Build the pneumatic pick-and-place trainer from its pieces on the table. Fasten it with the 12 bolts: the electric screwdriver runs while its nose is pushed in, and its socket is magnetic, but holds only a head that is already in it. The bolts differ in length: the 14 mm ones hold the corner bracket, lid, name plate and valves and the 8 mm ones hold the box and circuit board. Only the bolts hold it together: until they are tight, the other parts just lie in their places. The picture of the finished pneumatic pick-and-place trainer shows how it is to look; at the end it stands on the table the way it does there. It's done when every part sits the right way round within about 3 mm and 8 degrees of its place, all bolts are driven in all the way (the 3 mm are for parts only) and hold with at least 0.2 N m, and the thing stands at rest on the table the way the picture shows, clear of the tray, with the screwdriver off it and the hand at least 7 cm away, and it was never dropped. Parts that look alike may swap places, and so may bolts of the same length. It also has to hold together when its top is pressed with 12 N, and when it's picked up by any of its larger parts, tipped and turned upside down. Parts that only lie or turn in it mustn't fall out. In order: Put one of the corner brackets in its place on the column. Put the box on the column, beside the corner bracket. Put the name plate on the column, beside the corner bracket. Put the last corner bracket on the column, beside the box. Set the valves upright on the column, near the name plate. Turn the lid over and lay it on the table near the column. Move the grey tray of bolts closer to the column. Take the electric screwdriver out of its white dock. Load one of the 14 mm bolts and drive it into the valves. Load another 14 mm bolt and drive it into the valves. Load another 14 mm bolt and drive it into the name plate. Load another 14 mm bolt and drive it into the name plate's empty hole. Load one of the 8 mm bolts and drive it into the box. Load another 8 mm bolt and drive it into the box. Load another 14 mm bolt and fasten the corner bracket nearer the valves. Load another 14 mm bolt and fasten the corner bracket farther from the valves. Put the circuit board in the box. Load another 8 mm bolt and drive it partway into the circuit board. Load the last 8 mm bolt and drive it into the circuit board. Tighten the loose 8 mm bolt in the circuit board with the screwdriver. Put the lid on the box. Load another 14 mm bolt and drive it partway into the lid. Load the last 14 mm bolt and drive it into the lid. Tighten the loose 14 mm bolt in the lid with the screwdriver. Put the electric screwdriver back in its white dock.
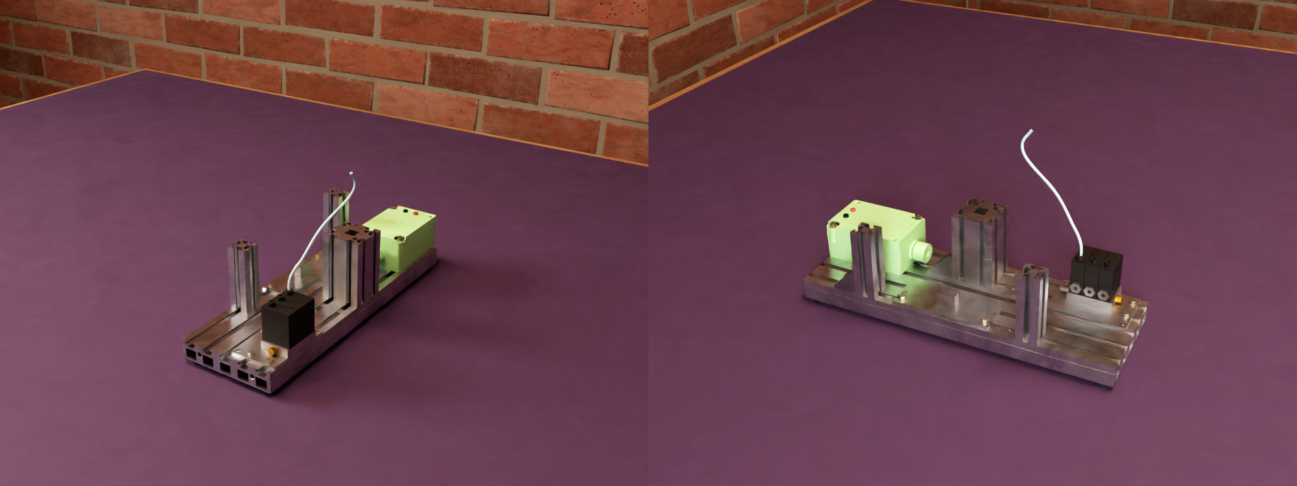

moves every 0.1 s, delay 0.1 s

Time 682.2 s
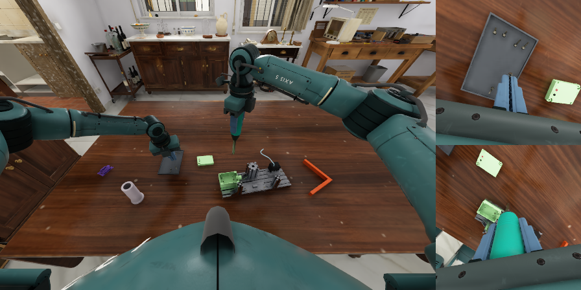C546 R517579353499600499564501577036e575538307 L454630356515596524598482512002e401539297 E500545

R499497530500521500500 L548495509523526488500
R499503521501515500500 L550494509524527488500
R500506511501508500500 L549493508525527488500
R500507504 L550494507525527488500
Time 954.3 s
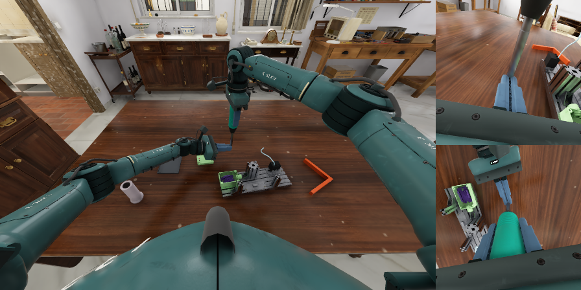C546 R516584364499600499478500598036e567538309 L515620364593527525526499403001e422579293 E500545

hold
hold
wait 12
L500500500500500500514
L500500500500500500513
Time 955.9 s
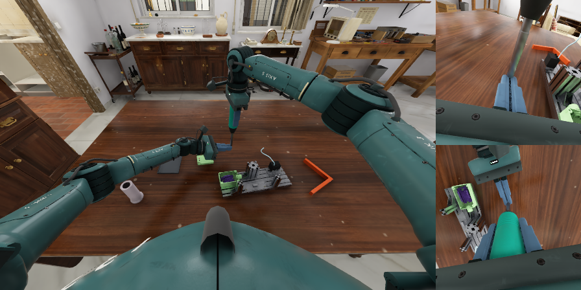C546 R516585364499600499478500598036e567538309 L515620364593527525526499403004e422579293 E500545

hold
hold
L499500499
L496499499
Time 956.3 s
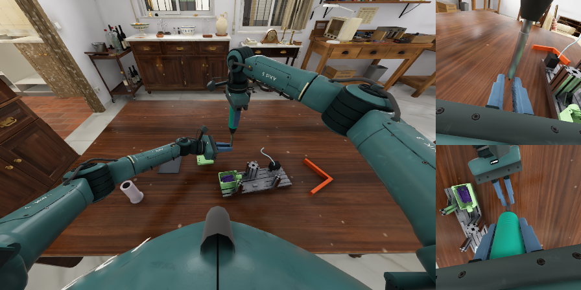C546 R516585364499600499478500598036e567538309 L515620364593527525526499403014e422579293 E500545

R500498500 L491498498
R500497500 L485495496
R500496499 L478492494499499502504
R499496497 L470488492498498504500e467479496
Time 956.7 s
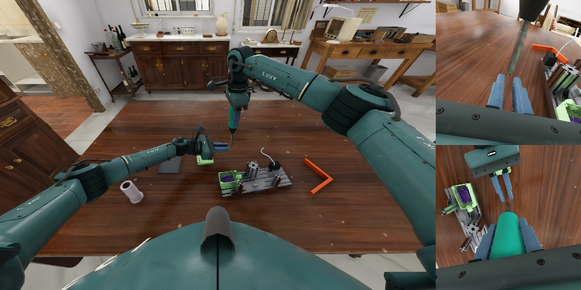C546 R516584364499600499478500598036e567537309 L509618362592528525527499404016e415577292 E500545

R497496492500501500500 L464484491496496506511
R495495485500504500500 L459480491495494509500
R493493477500506500500 L456479490494493511508
R491491469499508500500 L455478489493493511500
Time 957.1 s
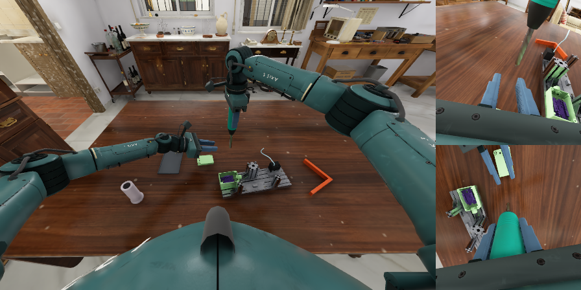C546 R514583358499600500483500599036e570538308 L493611358586541530535496406034e398562290 E500545

R488490462499510500500 L453477488493493512508
R487490460500511500500 L453477488493493512500
R487491460500511500500 L453477488493492512508e481438486
R487493462499511500500e503501499 L452477488492492513500
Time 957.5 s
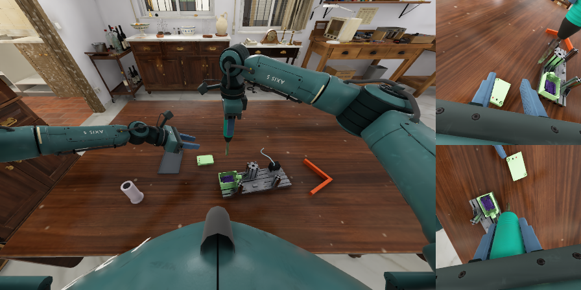C546 R509580344499600500496500600036e574537308 L475603354576555534544494411047e389544286 E500545

R488499467499509500500 L453477488492493513507e489448480
R491508474499507500500e500509500 L452477488492493513500e487463473
R495514483499504499500 L452478487493493512503e485478468
R497517492500502500500 L452474488493493513500e483486468
